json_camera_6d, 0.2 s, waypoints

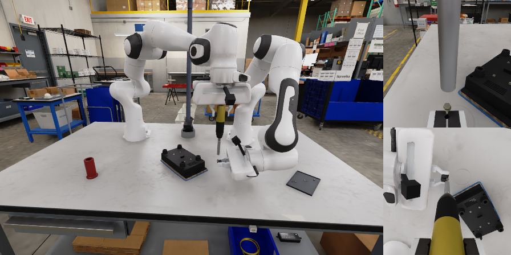R 105 -53 638, 0 94 34, -99 4 -10, 30. L 115 142 704, -99 9 10, 6 -33 94, 2. Camera 487, 1 -94 -34
{"right": {"position": [0.105, -0.053, 0.638], "rotation": [0.111, 0.335, -0.936, -0.994, 0.036, -0.105], "gripper": 0.030}, "left": {"position": [0.115, 0.142, 0.704], "rotation": [-0.118, -0.938, -0.325, 0.064, -0.334, 0.940], "gripper": 0.002}}

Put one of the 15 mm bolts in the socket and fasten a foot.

{"right": {"position": [0.103, -0.046, 0.641], "rotation": [0.111, 0.335, -0.936, -0.994, 0.035, -0.105], "gripper": 0.001}, "left": {"position": [0.115, 0.142, 0.703], "rotation": [-0.118, -0.938, -0.325, 0.064, -0.334, 0.940], "gripper": 0.000}}
